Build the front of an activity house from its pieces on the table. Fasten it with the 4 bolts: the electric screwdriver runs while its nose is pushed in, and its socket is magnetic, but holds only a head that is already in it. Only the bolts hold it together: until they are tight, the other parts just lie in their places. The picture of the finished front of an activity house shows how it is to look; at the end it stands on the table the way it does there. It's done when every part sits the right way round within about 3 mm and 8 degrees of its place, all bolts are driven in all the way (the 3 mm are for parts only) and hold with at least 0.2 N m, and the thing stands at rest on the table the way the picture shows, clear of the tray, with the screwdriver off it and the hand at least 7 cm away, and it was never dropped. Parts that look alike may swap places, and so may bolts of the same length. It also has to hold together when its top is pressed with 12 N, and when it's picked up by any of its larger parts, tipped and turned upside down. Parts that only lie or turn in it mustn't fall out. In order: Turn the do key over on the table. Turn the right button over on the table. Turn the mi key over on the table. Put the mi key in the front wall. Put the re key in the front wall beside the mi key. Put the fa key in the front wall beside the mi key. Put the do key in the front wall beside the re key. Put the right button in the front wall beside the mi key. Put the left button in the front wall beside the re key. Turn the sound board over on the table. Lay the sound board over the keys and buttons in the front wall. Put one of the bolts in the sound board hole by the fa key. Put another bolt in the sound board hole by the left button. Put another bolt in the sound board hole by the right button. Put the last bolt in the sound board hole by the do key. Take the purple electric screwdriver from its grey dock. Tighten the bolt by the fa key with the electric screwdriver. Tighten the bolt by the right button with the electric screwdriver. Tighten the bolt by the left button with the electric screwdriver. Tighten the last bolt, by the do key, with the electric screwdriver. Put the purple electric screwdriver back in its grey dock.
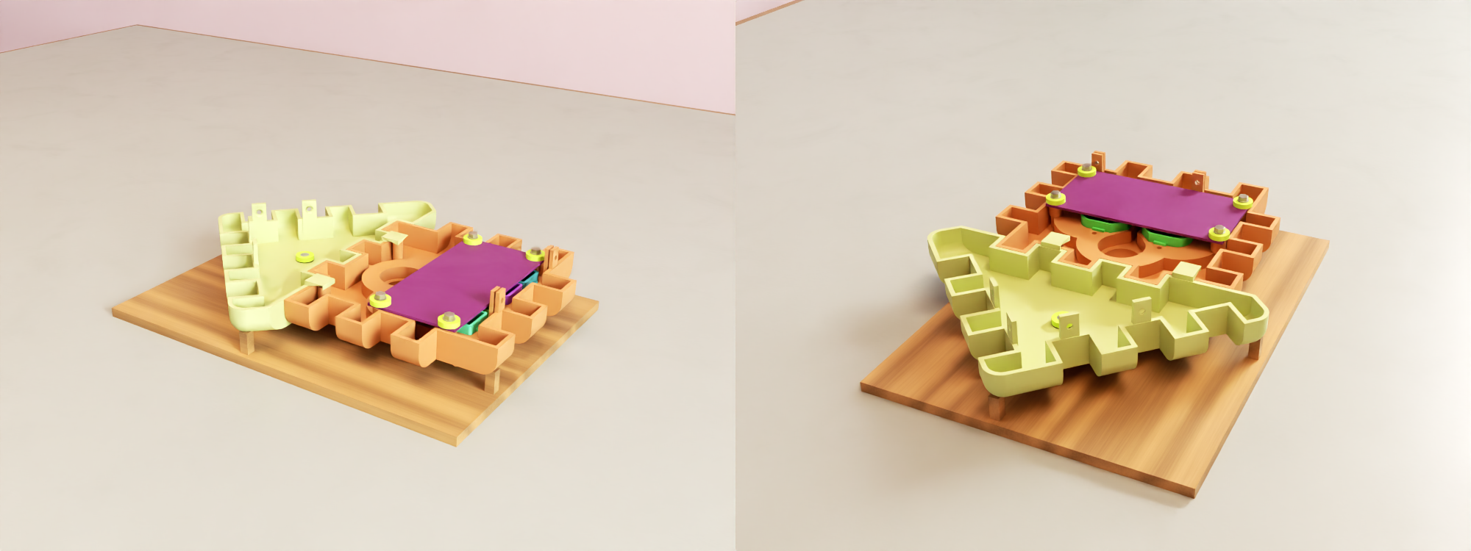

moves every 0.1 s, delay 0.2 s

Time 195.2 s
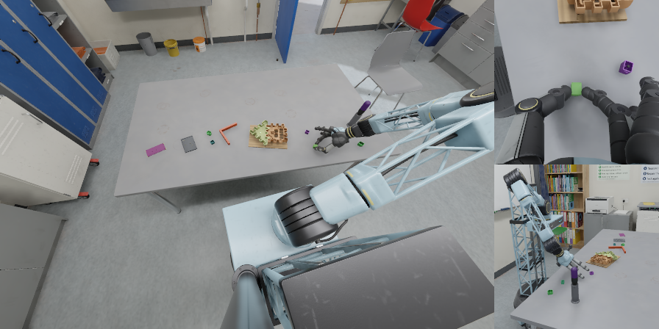C561 R609712400446583514523499597017t500479675i530614665m500519677r470614666e636561322

R488492526487504482500e453479543
R490494527487504482500e453485543
R490494528488504482500e454490542
R488494527489504481500e454493540
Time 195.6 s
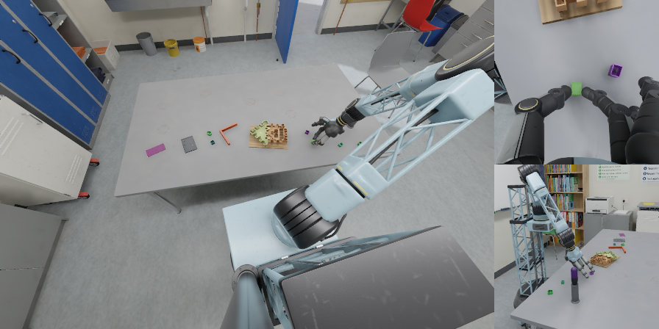C561 R605709410466594500530511595017t500479675i530612666m500519677r470614666e618553340

R488494527489505480500e455498539
R487495529489505478500e457506540
R486497533489505476500e459515542
R484498535489505475500e461525544
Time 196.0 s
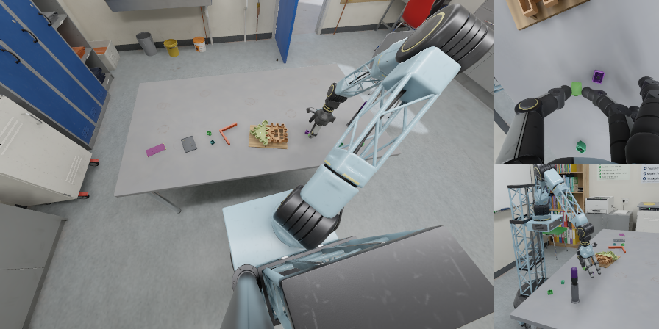C561 R601707421491599485541517589017t500479675i530612666m500519677r470614666e601553356

R483500537489505474500e463535545
R485502536491505474500e467542543
R487505532492504475500e464544541
R488507529493504475500
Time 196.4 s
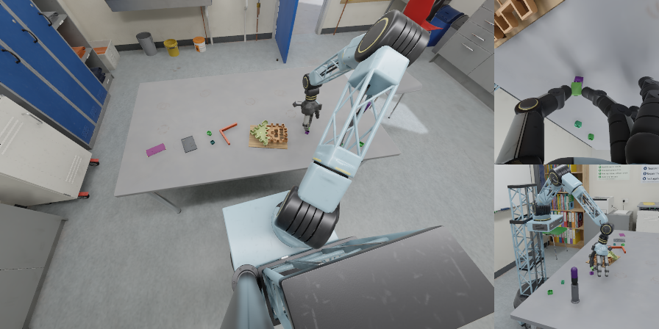C561 R595706436524592469554514583017t500479675i530612666m500519677r470614666e586566374

R487508530493503475500
R487509528494502477500e448551533
R490510522496502481500
R494511514497501487500
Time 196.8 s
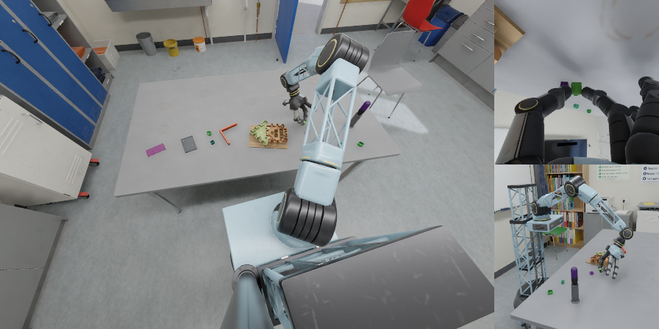C561 R591708448551575457563502578017t500479675i530612666m500519677r470614666e566586390

R496510507498499493500
R499508502499499497500
R500505501
Rt500501500m500498500
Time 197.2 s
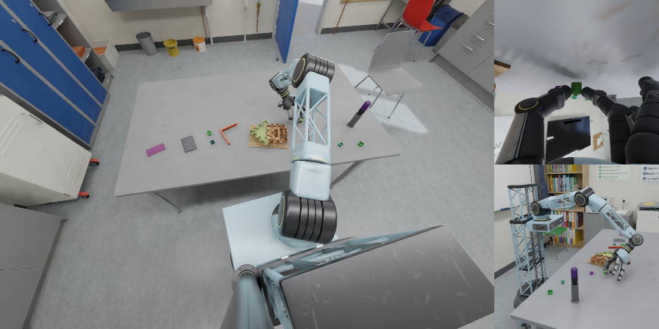C561 R589712454561564454564495577017t500479675i530612666m500519677r470614666e558597395

Rt500501500m500499500
Rt500499500m500501500
hold
Rt500498500m500502500
